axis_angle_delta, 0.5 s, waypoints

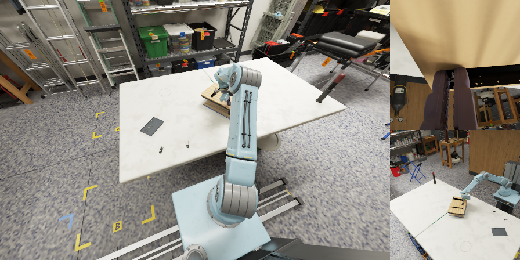R 598 -305 111, -32 -28 -91, 66 -75 0, 6. Base. Camera 11 159 700, 59 -21 -78, -34 -94 0

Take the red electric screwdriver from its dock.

gripper: 1.0
base: 0.0 0.0 0.0
